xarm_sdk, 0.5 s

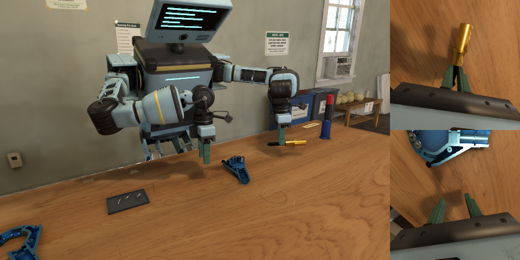R 508 -93 829, 0 0 -100, 97 -25 0, 46. L 535 249 824, 2 8 -100, 81 -59 -3, 11. Base. Camera 1115 -438 1143, -85 44 -29, 47 88 -5
right.set_servo_cartesian([508.1, -93.2, 829.2, -179.9, 0.0, 75.5])
right.set_gripper_position(356)
left.set_servo_cartesian([535.4, 248.9, 824.0, -178.2, -4.2, 53.7])
left.set_gripper_position(86)
base.move(0.0, 0.0, 0.0)

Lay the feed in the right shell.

right.set_servo_cartesian([522.1, -211.3, 828.5, -179.7, 0.4, 56.4])
left.set_servo_cartesian([555.6, 166.6, 836.8, -177.9, -1.6, 18.5])
left.set_gripper_position(3)
